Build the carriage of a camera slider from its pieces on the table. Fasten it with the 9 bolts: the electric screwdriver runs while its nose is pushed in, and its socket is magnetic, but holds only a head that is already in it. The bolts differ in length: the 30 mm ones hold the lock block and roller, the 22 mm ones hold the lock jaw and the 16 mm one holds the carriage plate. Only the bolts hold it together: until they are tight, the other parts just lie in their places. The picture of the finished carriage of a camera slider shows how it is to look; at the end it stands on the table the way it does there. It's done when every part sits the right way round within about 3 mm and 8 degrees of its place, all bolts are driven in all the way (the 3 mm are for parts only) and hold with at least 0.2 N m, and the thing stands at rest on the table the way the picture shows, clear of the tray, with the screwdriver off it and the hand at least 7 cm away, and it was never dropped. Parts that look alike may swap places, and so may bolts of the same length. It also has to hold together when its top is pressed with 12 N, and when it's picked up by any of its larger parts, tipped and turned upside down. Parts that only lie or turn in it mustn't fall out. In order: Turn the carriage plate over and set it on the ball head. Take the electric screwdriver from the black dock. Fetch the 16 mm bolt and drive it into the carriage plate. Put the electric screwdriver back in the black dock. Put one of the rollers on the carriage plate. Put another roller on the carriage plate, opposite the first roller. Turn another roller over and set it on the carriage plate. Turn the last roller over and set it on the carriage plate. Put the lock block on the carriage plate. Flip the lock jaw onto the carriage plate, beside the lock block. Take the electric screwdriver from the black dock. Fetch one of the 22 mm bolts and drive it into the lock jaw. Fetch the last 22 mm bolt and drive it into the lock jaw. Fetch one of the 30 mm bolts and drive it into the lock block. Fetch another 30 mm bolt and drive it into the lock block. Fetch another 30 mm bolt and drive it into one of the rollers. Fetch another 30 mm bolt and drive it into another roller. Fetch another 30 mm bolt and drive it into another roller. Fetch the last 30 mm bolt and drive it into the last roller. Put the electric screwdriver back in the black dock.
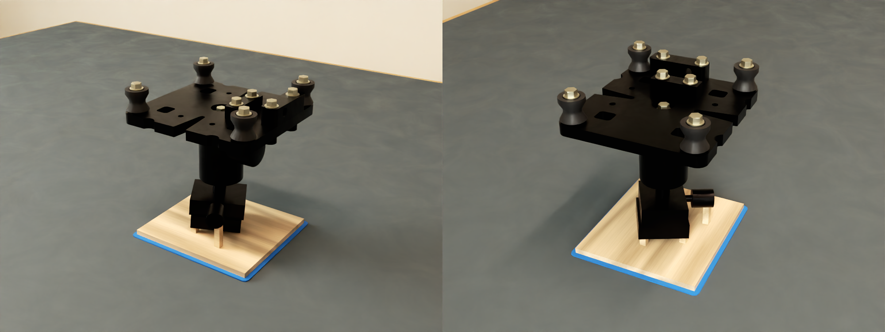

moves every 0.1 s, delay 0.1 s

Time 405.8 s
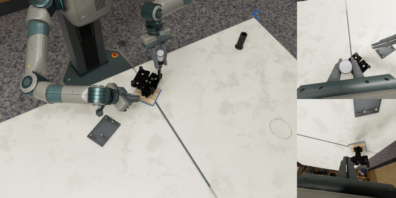C558 R489800439555573540441500581004e377778442 L515779470517594471414500448033e553738556

L499470499499502501500
L497468497497504502500
L496475491493509506500
L493486484488515511500
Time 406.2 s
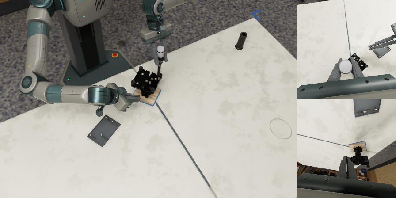C558 R489800439555573540441500581004e377777442 L514770468512593466411494454033e552733557

L492496478484520514500
L490501476481523516500
L489501475479524516500
L489501474478523516500
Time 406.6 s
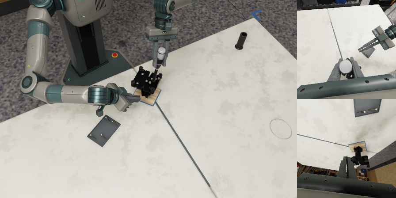C558 R489800439555573540441500581004e377777442 L511770461487586450406474479033e558745563

L489501475477522515500
L488501476477521515500
L490500480479518513500
L493499485483514510500
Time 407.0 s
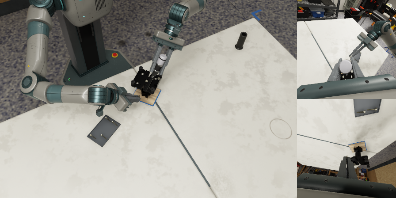C558 R489800439555573540441500581004e377777442 L507771451457564436412455515033e561763567

L497499491489508506500
hold
hold
L499498501
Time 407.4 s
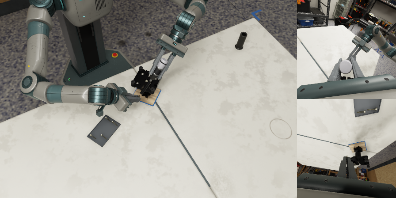C558 R489800439555573540441500581004e377777442 L507771449452557434414453522033e561769568

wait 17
R500498502
R502495503
R504493505
R504492505
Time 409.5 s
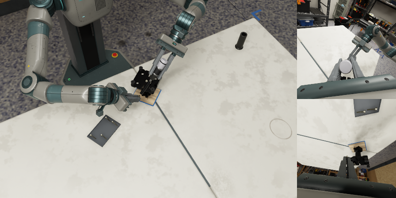C558 R490799440555573540441500581004e377777442 L507771449452558434414453522033e561769568

R503493504 L500498502501499501500
R503493503 L500499501504494503500
R503493504 L501499501508488506500
L501500501511483508500
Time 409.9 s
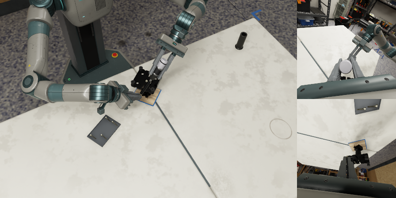C558 R491797441555573540441500581004e378776442 L507771449453558434415451518033e561768568

R502495503 L501500502513481509500
L502500502513481509500
L502500501513481509500
L502501501513482510500
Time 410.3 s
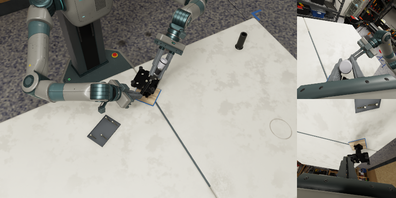C558 R491796441555573540441500581004e379776442 L508771449462564433421440488033e561764567

L501501502513482509500
L501501502513481509500
L501501502513481509500
L501501502513481509500
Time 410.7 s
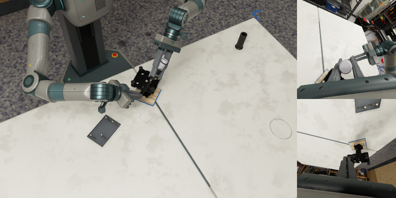C558 R491796441555573540441500581004e379776442 L509772449469570436433436462033e560759564

L501501502513482509500
L501501503513482509500
L500501503513482509500
L500501503513481509500
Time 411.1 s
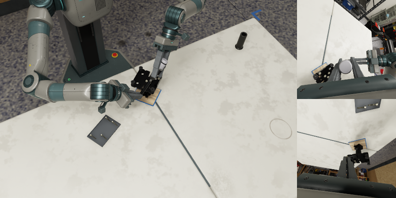C558 R491796441555573540441500581004e379776442 L509772450475577441452437439033e558755561

L500501503513481509500
L500500503513481508500
L500500503512483508500
L500500503508489505500
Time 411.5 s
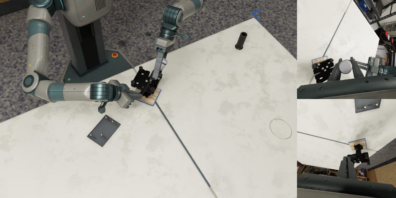C558 R491796441555573540441500581004e379776442 L509773450479583448474444422033e555751557

hold
hold
hold
L500499502500500500500
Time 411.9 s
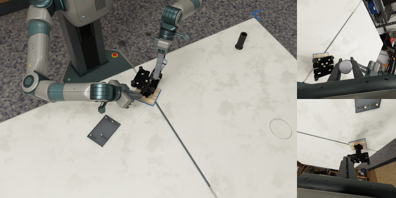C558 R491796441555573540441500581004e379776442 L510773451479584449479445419033e555750557

hold
Re505504501 Le497507495
hold
hold
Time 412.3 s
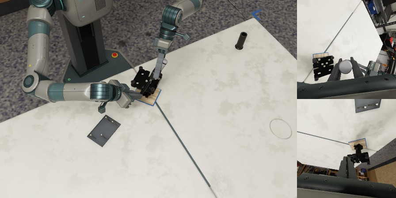C558 R491796441555573540441500581004e379776442 L510773451479583449479445419033e555752556

hold
hold
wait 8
R500499502500500500515
R500499502500500500508
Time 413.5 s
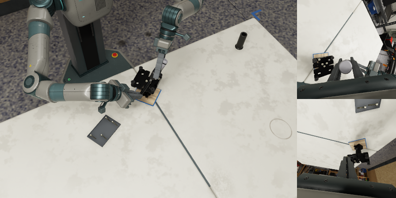C558 R491796441555573540441500581004e379776442 L510773451479583449479445419033e555752556

hold
hold
R498501500 L500496502
R494507498 L503492504500500499500
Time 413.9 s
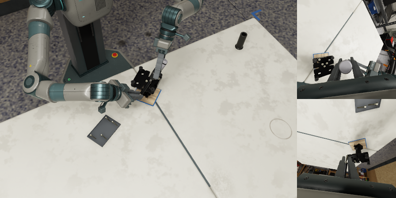C558 R491796441555573541441500581012e379777442 L510773451479584449479446419033e555752556

R487514493497498500500 L506487508501503496500
R478522487491490500500 L506485512503511486500
R471527482483480500500 L503485516504520476500
R466529479475470500500 L500486518507526469500
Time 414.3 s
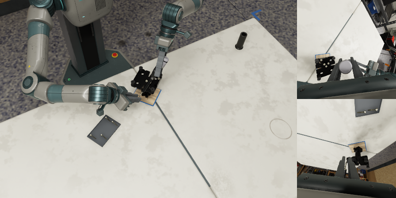C558 R487802438553575539436505577012e376778442 L511770453483586453469450419033e554746555

R464528476469463500503 L500485518508528467500
R462524475468459500500 L501485518511529468500
R462523474469457501495 L501488518511528470500
R462522474471455503500 L501497516511524475500
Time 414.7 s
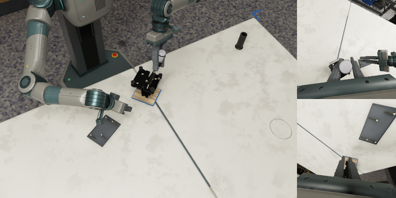C558 R473813428536588529409527530010e374776441 L512765460507594466425482436033e547733551

R462522474473454505500 L501507512508518481500
R462522474475452507500 L502514507505510490500
R462522474477452508500 L501515504502505496500
R463522474480451510500
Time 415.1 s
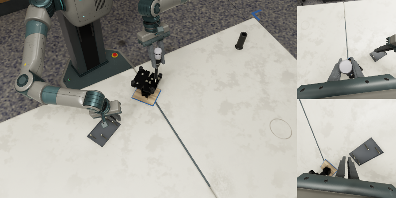C558 R461820419520596518406524477010e372774441 L512768462517594471414500448033e545732549

R464523474482453511500 L500503502
R469526479486459510500
R476527484489469508500
R486526492494482505500
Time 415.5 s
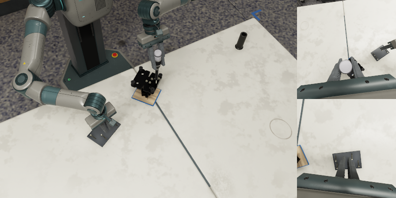C558 R450829410503600504430505429010e370773441 L512770462517594471414500449033e546732549

R495521496
R499512500
R501505501499500500500
hold
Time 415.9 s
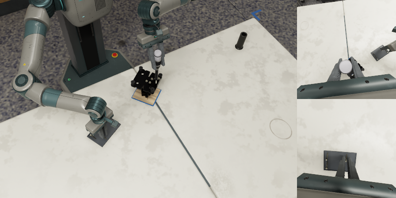C558 R448836408500600501438500421010e369775441 L512770462517594471414500449033e546732549

hold
hold
R500498501
hold
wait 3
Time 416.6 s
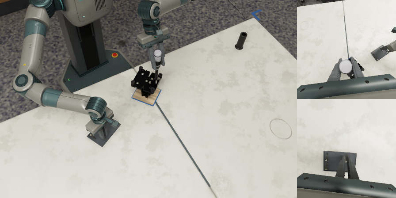C558 R448836408500600500438500421010e369775441 L512770462517594471414500449033e546732549

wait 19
L500500502
L500502502
L500505503
L500506503
L500506502
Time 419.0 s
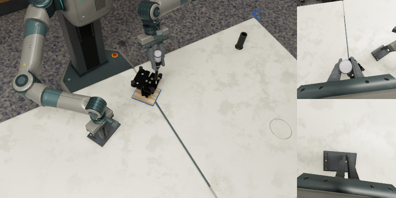C558 R448836408500600500438500421010e369775441 L512772462517594471414500449033e546733549

L500505502
L500505502
L500505502
L500505502
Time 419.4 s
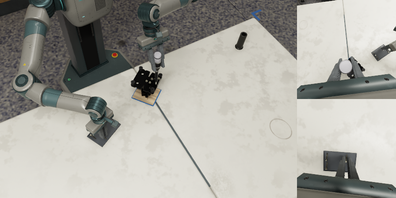C558 R448836408500600500438500421010e369775441 L512774463517594471414500449033e547735549

L500505502
L500505502
L500505502
L500505502
